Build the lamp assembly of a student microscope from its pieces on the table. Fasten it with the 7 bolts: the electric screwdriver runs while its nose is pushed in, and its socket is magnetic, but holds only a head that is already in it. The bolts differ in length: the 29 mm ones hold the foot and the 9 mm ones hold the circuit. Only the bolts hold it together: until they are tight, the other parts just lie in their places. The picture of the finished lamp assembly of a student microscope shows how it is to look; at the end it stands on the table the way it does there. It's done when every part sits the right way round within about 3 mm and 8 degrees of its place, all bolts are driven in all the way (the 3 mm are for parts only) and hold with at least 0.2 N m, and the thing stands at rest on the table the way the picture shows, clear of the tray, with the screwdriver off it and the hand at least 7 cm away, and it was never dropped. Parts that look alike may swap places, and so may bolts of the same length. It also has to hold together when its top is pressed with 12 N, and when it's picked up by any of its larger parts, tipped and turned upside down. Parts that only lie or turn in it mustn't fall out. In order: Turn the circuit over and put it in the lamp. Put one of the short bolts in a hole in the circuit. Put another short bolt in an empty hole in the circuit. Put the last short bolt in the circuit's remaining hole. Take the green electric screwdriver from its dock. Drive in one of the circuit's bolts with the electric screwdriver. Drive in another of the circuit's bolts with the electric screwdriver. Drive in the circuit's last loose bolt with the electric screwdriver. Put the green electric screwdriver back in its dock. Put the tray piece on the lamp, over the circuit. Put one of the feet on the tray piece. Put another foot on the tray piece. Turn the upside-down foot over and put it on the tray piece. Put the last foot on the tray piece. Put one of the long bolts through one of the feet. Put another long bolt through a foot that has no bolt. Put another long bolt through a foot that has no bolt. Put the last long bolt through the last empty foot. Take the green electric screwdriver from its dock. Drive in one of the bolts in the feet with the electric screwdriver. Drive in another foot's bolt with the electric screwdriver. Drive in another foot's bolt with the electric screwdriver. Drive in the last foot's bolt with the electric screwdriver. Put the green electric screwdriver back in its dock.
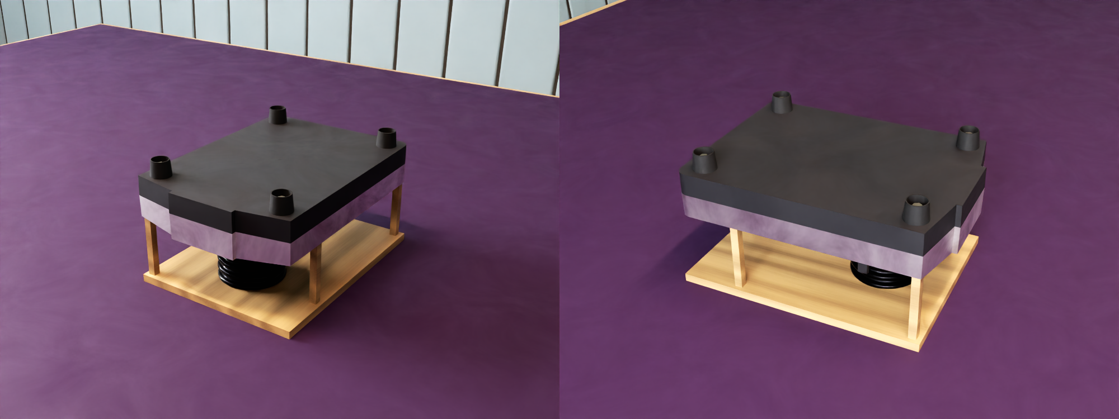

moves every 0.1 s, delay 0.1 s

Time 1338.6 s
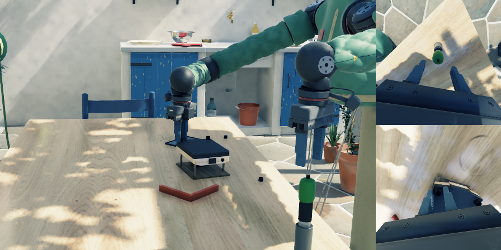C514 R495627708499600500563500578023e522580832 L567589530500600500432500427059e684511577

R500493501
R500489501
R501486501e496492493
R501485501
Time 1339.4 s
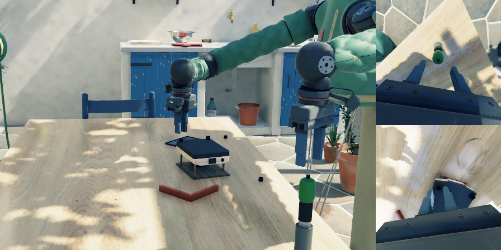C514 R495619708499600500563500578023e520576832 L567589530500600500432500427059e684511577

hold
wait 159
R502498502
R504497507
R506496514
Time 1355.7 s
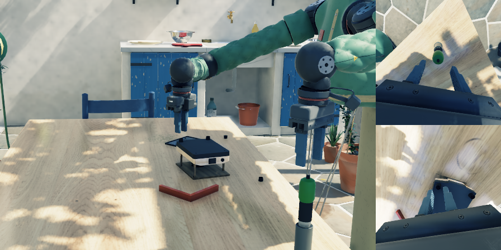C514 R495619708499600500563500578023e520576832 L567589530500600500432500427059e684511577

R510494524
R515493533500500500505
R519493541e503502533
R521494545
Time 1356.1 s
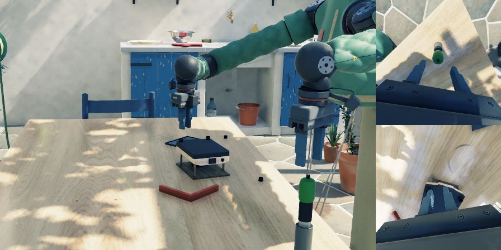C514 R499617718499600500563501578023e521577842 L567589531500600500432500427059e684511577

R522497546
R522500546
R521502546e511502539
R521504546
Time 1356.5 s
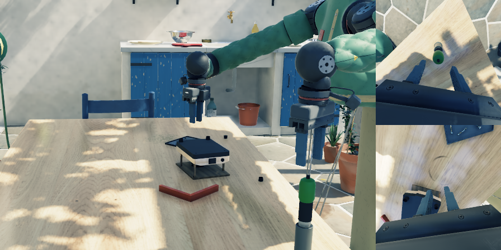C514 R509616737499600500563501578028e525579862 L568589531500600500432500427059e684511577

R521506547
R521508546500500499503
R521509547e517501542
R521510545
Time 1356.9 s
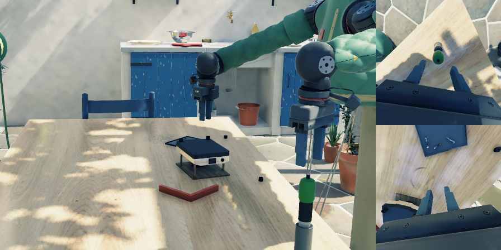C514 R519619757499600500563501578028e533579882 L567589531500600500432500427059e684511577

R520510544500500499497
R520511543
R519513542e523496537
R519515542
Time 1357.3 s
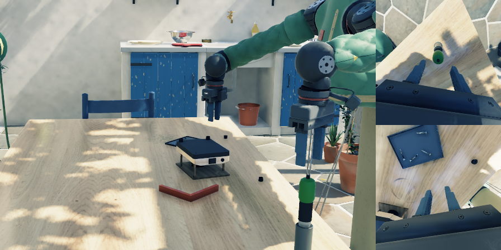C514 R528624776500600499563501578031e544579901 L568589531500600500432500427059e684511577

R518517541
R519519541
R517518536
R514517531
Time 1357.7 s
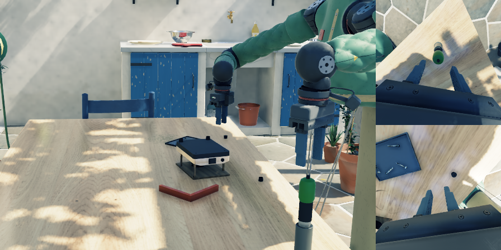C514 R537632794500600500563500578028e557577918 L568589531500600500432500427059e684511577

R510512522500500500503e514494516
R506508514
R503503507500500500497
hold
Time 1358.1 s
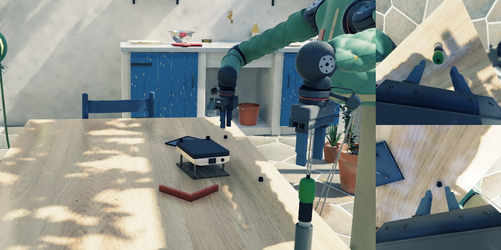C514 R541638804500600500563501578031e566574927 L568589530500600500432500427059e684511577

hold
hold
hold
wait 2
R500499501500500500503
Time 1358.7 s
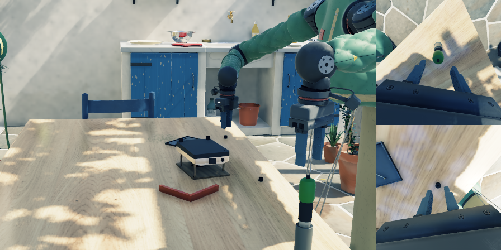C514 R541638804500600500563500578028e566574928 L567589531500600500432500427059e683511577

hold
hold
R501499501500501500497
hold
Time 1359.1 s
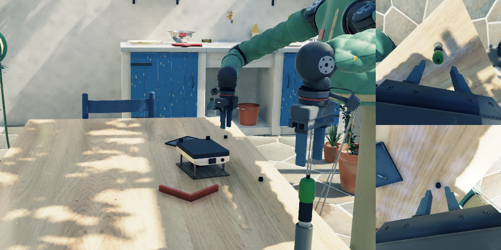C514 R541638804500600500563500578031e566574928 L567589530500600500432500427059e683511577

hold
hold
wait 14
R501501501
R501503501
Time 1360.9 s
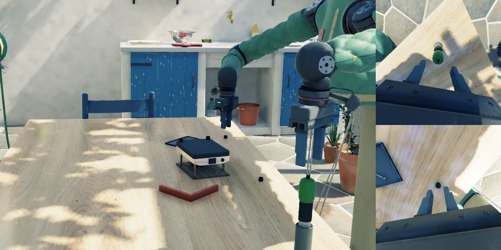C514 R541638804500600500564500577026e566574927 L567589530500600500432500427059e684511577

R500506500
R500511500500499501500
R501514500
R501514501
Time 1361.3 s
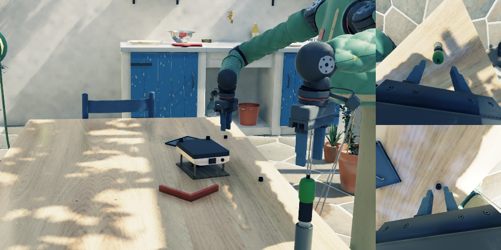C514 R541641804500600500563500578026e566575927 L567589530500600500432500427059e684511577

R501512501
R501509501
R501505501
R501503501
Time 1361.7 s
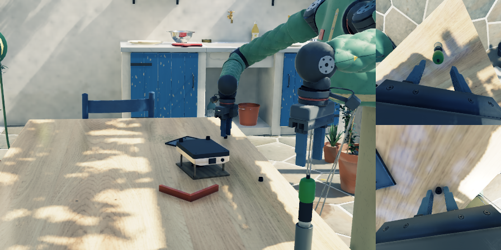C514 R541647804499600500563500578026e567578926 L567589530500600500432500427059e684511577

hold
R500500501
hold
R501499501
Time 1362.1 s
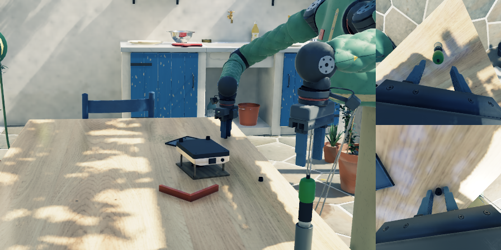C514 R541648804499600500563500578026e568578926 L567589530500600500432500427059e684511577

hold
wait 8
R501499501499500500497
hold
R500499501500500500500
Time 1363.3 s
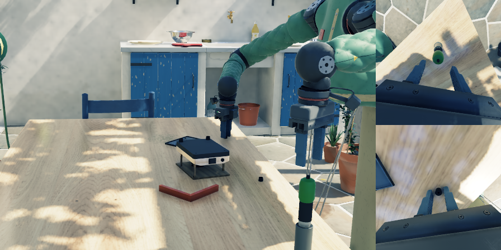C514 R541648804499600499563501578026e568578926 L567589530500600500432500427059e684511577

R500499501500500500497
hold
R501499501500500500497
hold
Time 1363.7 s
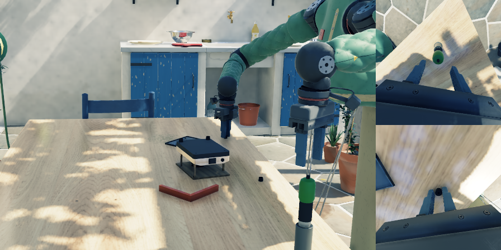C514 R541648804499600499563501578020e568578927 L567589530500600500432500427059e684511577

R501499501500500500497
hold
R501499501500500500497
hold
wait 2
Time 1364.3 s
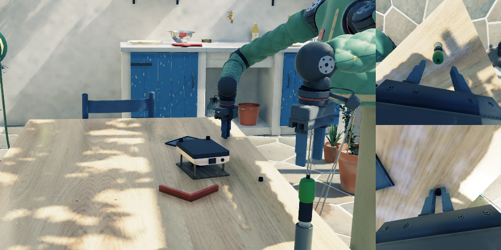C514 R541648804500600500563501578015e568578926 L567589530500600500432500427059e684511577

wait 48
R500498501 L499497506501501500500
R500496501 L497497512502502501500
R501492501 L493497522505503502500
R501489501 L489496532508504502500
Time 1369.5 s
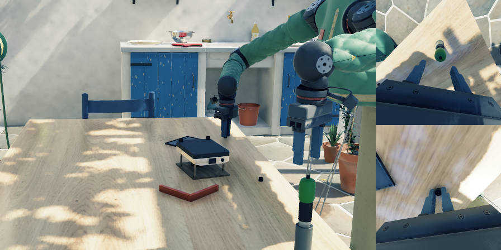C514 R541647804500600500563501578015e568578926 L566589534499600502430501428059e684511577

R500487499499499500500 L485496542510505503500
R498485495497499500500e493495497 L483496547512505503466
R497482489494498500500 L483495550513506503500
R495481483491496499500 L483494550513506503500
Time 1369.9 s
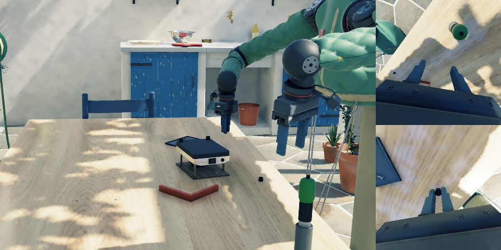C514 R541641802500600497562503578015e567576927 L560588552497598518425510435051e682512577

R493479476489494499500 L484493551513506504500
R492479472487493499500 L484493551512506504500
R491479471485493499500 L484494550512506505500
R491479470485493499500 L483494551513506505500
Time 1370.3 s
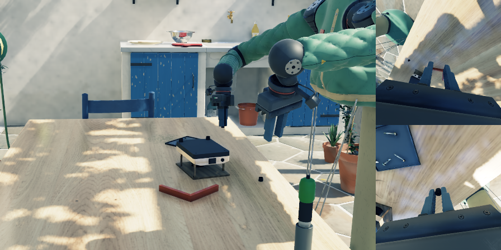C514 R537632791502598479555517582015e564575925 L553586575494593537418517445025e680514576

R491479470485493500500e491502491 L484493550513506505500
R491478469484493501500 L484494550512506506500
R491477470484493501500 L483494550512505506500
R491477471485494501500 L483493549513505506500
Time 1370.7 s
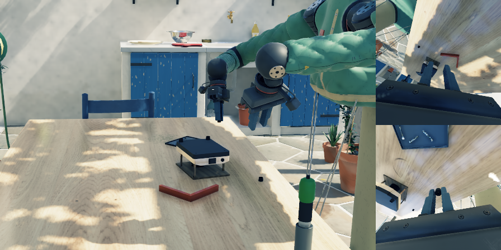C514 R532623777505591458545536582015e561576923 L546585596492584554413520456025e676517576

R491476470484494501500 L483493550513505506500
R491476469484494502500 L482493550512505506500
R492477471484494502500 L482493549512505507500
R492477471484494502500e493508486 L483493548512504507500
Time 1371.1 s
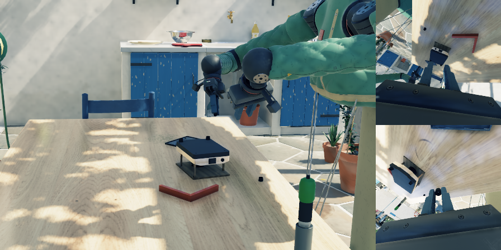C514 R527613763507579439537555575015e559579919 L538582618490571569408520467025e670522575

R491476471484495503500 L484492549512503507500
R491476472485496503500 L485492548512503507500
R492476471484496503500 L484493549512504508500
R492476471484496504500 L483493550512504508500e472519501
